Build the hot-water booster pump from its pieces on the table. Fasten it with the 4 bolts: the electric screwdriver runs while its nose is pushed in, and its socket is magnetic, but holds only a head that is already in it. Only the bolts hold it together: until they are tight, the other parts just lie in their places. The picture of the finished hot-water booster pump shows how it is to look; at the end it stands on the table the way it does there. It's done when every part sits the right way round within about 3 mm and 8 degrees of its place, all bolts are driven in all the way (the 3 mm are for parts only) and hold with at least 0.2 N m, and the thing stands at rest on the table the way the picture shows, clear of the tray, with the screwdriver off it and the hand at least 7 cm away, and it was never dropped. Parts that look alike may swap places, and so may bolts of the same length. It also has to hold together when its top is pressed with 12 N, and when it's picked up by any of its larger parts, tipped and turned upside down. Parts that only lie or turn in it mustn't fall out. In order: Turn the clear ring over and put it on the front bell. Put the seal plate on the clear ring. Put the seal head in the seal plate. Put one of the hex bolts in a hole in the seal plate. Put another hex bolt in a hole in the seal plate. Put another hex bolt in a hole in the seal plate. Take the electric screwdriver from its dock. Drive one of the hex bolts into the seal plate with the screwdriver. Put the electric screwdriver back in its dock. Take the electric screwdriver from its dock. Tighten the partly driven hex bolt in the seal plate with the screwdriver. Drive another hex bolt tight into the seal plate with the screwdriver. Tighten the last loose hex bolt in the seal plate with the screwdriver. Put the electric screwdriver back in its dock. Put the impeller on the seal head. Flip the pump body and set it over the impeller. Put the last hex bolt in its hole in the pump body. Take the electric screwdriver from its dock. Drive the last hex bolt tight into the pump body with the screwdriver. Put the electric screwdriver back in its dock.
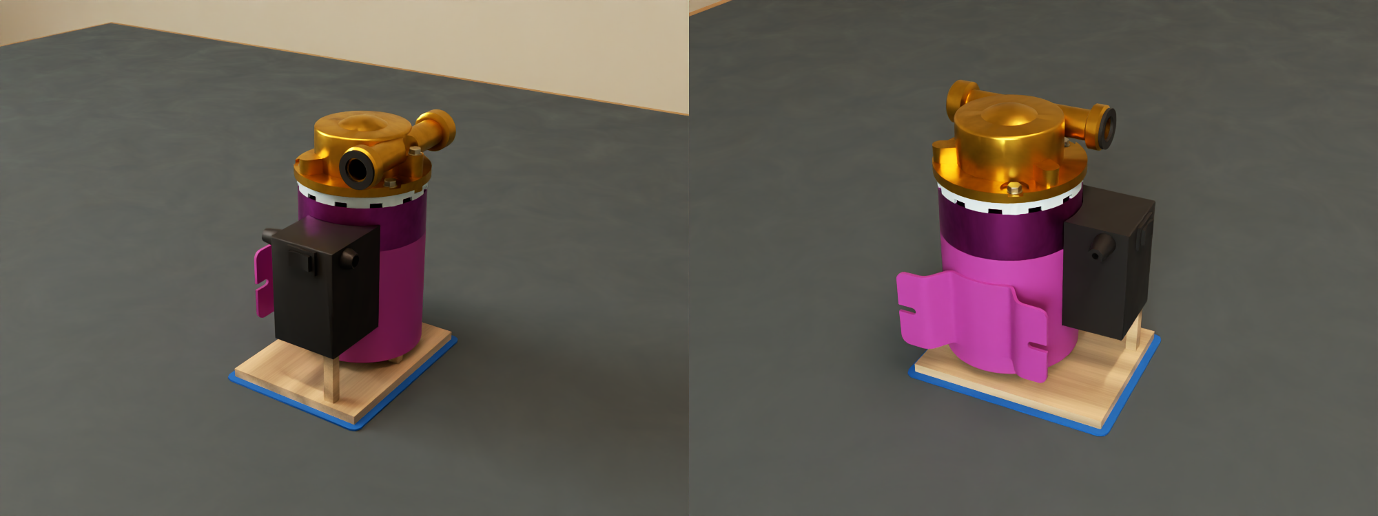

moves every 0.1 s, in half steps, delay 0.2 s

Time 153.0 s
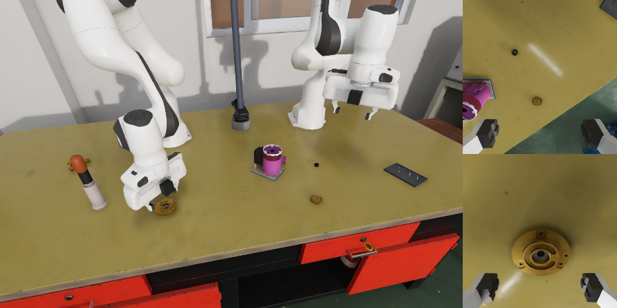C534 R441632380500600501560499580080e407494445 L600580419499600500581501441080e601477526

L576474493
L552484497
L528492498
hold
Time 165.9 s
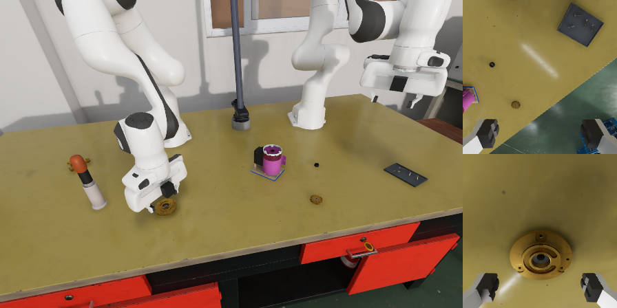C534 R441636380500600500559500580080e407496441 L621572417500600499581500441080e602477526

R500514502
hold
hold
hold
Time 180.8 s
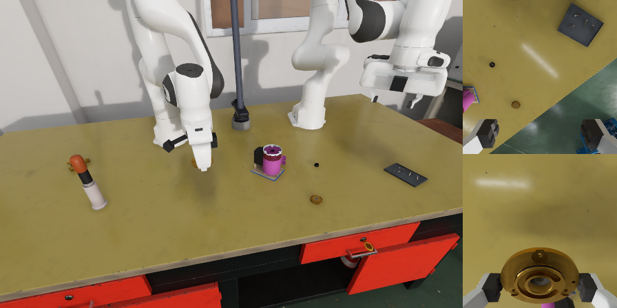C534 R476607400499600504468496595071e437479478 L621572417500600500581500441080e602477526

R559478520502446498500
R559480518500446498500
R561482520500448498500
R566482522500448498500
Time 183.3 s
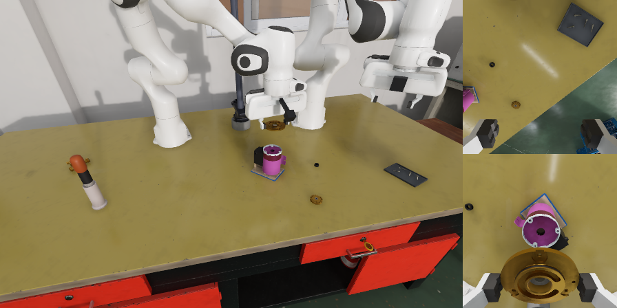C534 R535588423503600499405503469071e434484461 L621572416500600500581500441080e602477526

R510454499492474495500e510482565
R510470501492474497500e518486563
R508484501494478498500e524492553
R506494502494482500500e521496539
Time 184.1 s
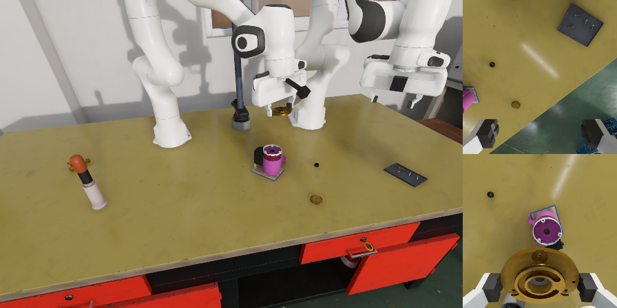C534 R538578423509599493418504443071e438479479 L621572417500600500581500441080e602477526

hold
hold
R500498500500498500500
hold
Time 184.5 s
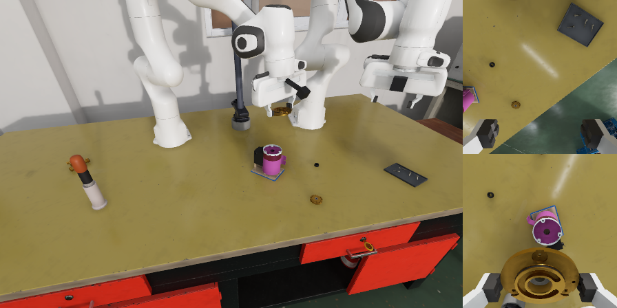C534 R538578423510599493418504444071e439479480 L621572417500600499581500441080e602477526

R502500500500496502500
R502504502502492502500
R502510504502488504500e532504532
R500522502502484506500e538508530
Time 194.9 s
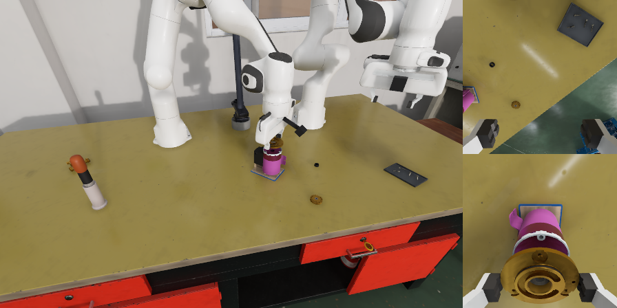C534 R534612424499600501441501419071e467491490 L621572417500600499581500441080e602477526

hold
R500498500
hold
hold
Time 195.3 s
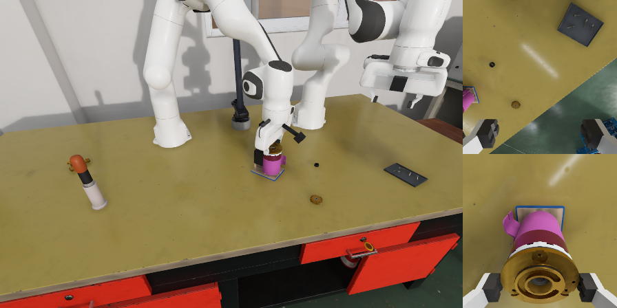C534 R534614424499600502441501419071e469492490 L621572417500600499581500441080e602477526

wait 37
R500502500500500498500
R500504500
R500504500500500498500
R500502500
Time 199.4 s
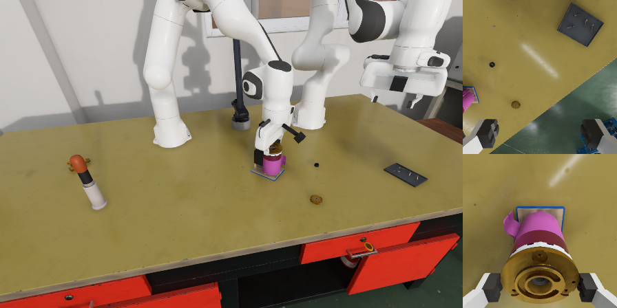C534 R534615424499600502441501419071e469492490 L621572417500600500581500441080e602477526

hold
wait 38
R500500500498500498514
hold
R500500500500500500500
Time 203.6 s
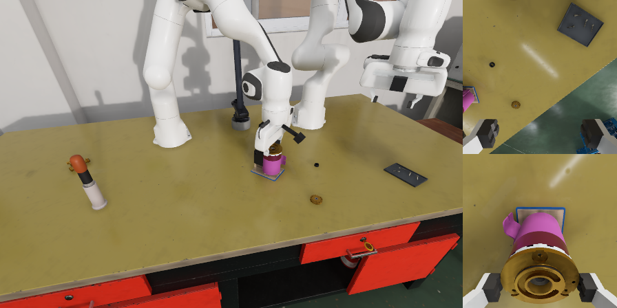C534 R534615424500600502441501419071e469492490 L621572417500600500581500441080e602477526

hold
hold
hold
hold
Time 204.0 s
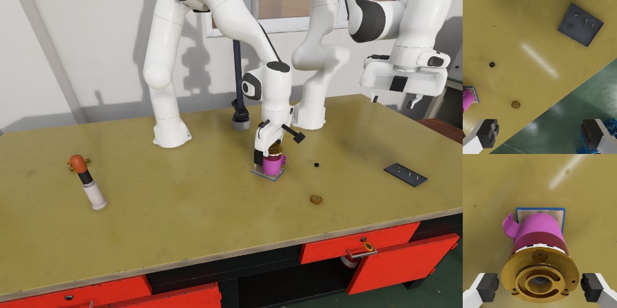C534 R534615424501600501441501419080e469492490 L621572417500600500581500441080e602477526

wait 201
R500492500 L496506504500500500496
R500476502 L485520511500502498500
R496456498500502500500 L467540518502504498485
R481442487500506500500 L449560523504506496500
R462440474502510498500 L437576522506508494491
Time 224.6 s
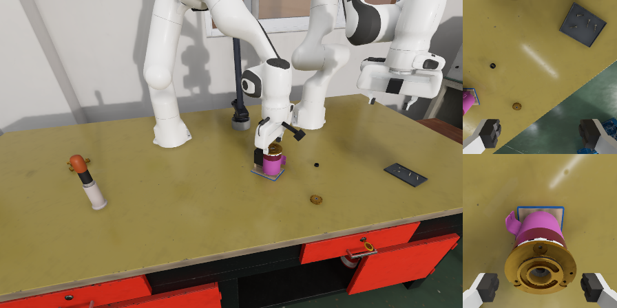C534 R534610424501600501440501420080e466489490 L617577419501600500580499440065e602477526

R437456464504514496500 L431586515507512491500
R417476457505516492500 L429590513508514493490
R407486456507518487500 L431588515506514498500
R407490460509520485500 L435584520500514502490
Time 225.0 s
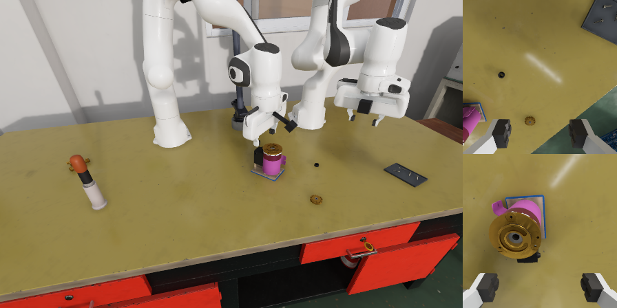C534 R521600417505600503433505426080e451482485 L603595422506600505575499434046e600477517

R411490460513522483500 L432580527494514506500
R413486460513524481500 L432580533491512509495
R411478462513526483500e381500464 L440584538493510509500
R413472464511526489500 L452584537495508508500
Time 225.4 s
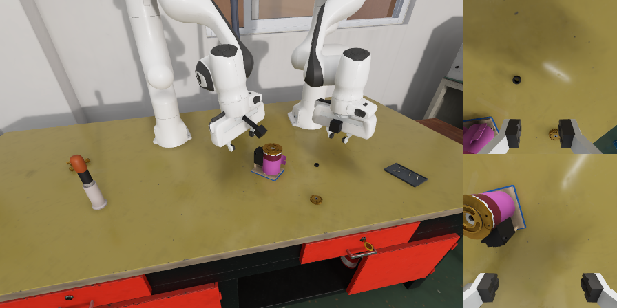C534 R501598408519598509424520439080e428479474 L588613428504600502568499427031e597479506

R413464464508526499500 L472580524496506506500
R411460462505526510500e429504521 L489568511498504502500
R409458462501524518500 L498550504
R407460462497522522500e466500536 L500532500
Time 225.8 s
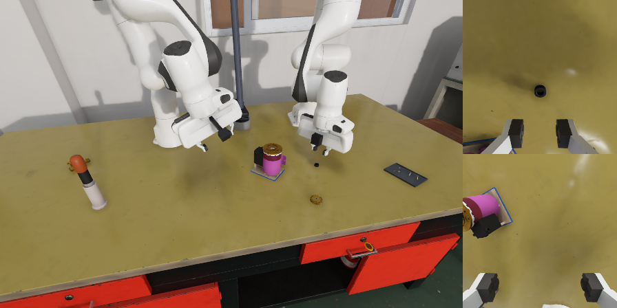C534 R482591400523597510414526456080e407480474 L581630433501600500564500424031e593484491

R407462464493522522500
R410466466493520522500e480500533 L502504500
R409464464495518520500
R412464466497516516500e486502525
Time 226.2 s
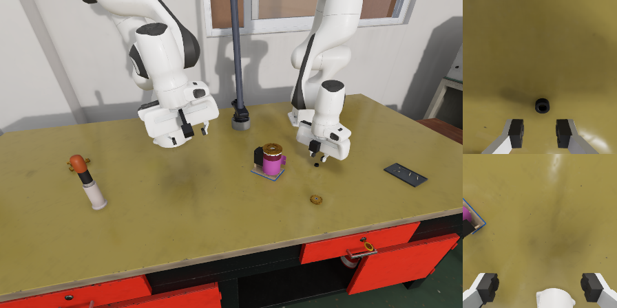C534 R462582393510599504405510471080e399481482 L581634433501600500564500423031e593486487

R414464468497514512500
R426466471497512508500e487502519
R446474478498510504500
R469484484500506504500
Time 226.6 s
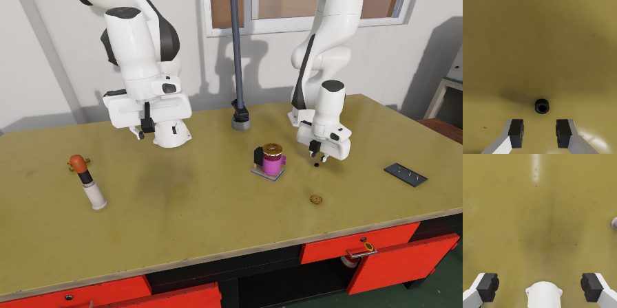C534 R444575386502600500402502482080e395482487 L581634433500600500564500423031e593486487

R485492493
hold
hold
hold
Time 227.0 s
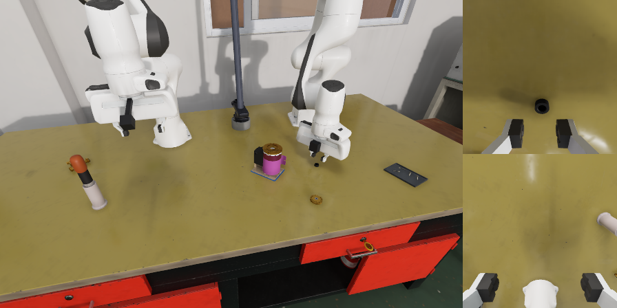C534 R439573384500600501401500484080e394482488 L581634433501600500564500423031e593486487

hold
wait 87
L498510498
L498528494500500502500
L498538494
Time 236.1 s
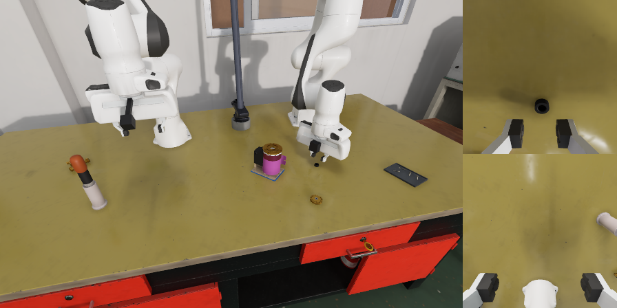C534 R439573384500600500401500484080e394482488 L581634433500600500564499423031e592487486

L498530494
L498514498
hold
hold
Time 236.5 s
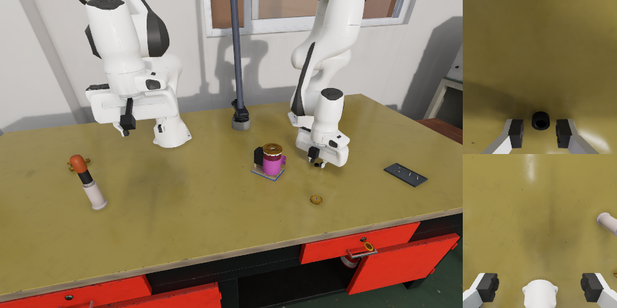C534 R440573384500600500401500484080e394482488 L580641432500600500564500423031e592491479

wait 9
L500500500500500500469
hold
hold
hold
hold
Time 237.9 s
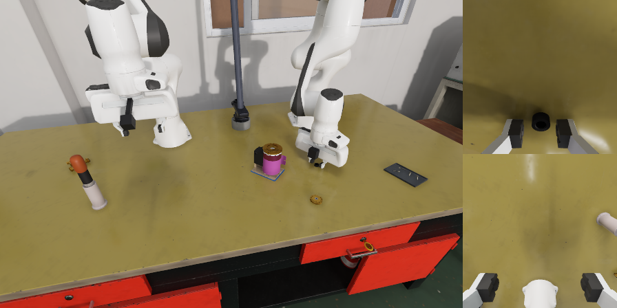C534 R439573384500600501401500484080e394482488 L580640432500600500564500423017e592491479

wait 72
R506498502504504498500 L502492500
R524496502514510493500 L502474500500500502500
R544492505525516488489e534492468 L498450494500498506500
R563488506535520484500 L489428483505492514500
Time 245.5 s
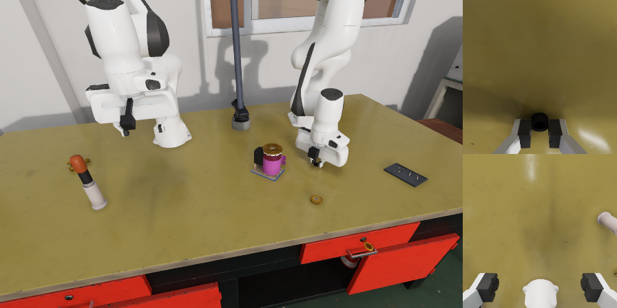C534 R441572384501600503401502487080e395481486 L581639432499600500564500423016e593489482

R569484507539522477490e561490456 L478412467509488521500e515464573
R567484510540522473500 L463408452512486529500
R561486512540522471495 L450408449514484535500
R557486516540522471500 L449406459515480543500
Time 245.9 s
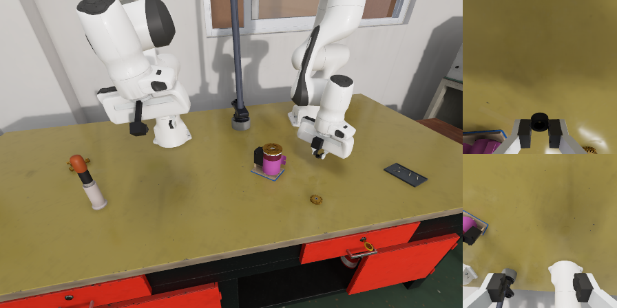C534 R454570386517595527402517504065e407479477 L577623427487599503568511428016e596482495

R551486521538522469496 L450404475513478549500
R546484523538522467500 L451406493510480553500
R542484525536524468495 L454408503508480554500
R542486527536526468500 L458412505504480556500
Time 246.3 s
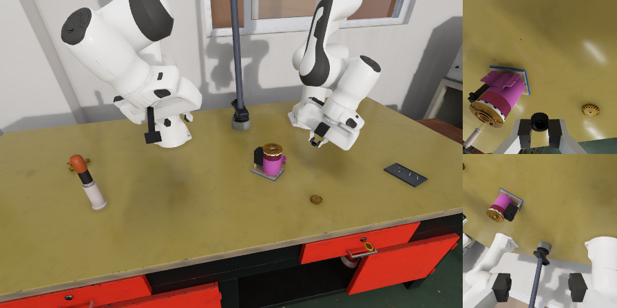C534 R466567390543577547410533527056e420479472 L567603421456589508570540441016e595479506

R542488529534528468494 L460414507502482556500
R546484533532530468500e460498505 L460418509500484556500
R545480537528534466493 L458414505496484556500
R551478545522536466500e368506529 L456410503496484556500
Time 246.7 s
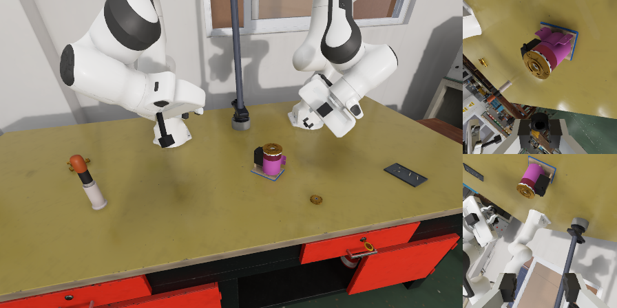C534 R475563395568552552427543553045e422479472 L558585422424565501556567451016e594477516

R556476552518538467494 L452406499494486557500
R564468564512538467500 L444408498492486555500
R569466566508536469500e399526551 L432420497491488551500
R576474561504532474500 L424442495493490543500
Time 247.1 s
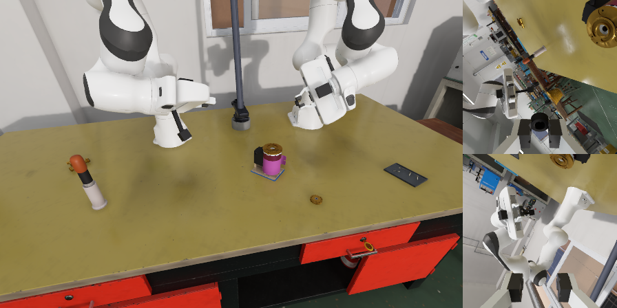C534 R488558405590523538456547577032e396482479 L548566423405530490531583453016e594477523

R577486545503524478500e478510501 L426466495496492532500
R564496526501516484500 L439484494497494518500
R551502513501508492500 L462496495499496508500
R543504507e531490484 L482500497
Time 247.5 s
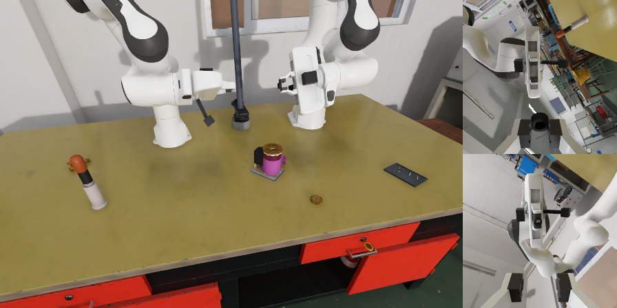C534 R504553416598504519482550585032e389484480 L532555422402503483511587451016e593477522

R539502507
R530502506
R522500505
hold
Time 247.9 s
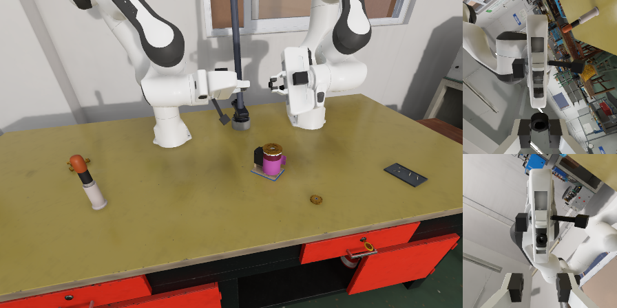C534 R513554418599502517485550585032e395483477 L528555421402501482510586451016e593477521

R502500500
hold
hold
hold
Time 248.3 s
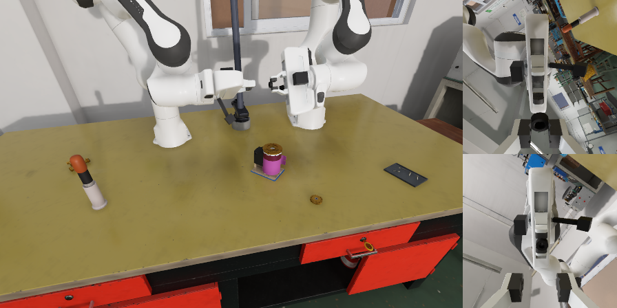C534 R515554418599502517485550585032e396482477 L529555421402501482510586451016e593477521

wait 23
R502500500
R510500501
R528502506500502498500
R547502509e529496478
R553504513500500498500
R543502511e527498480
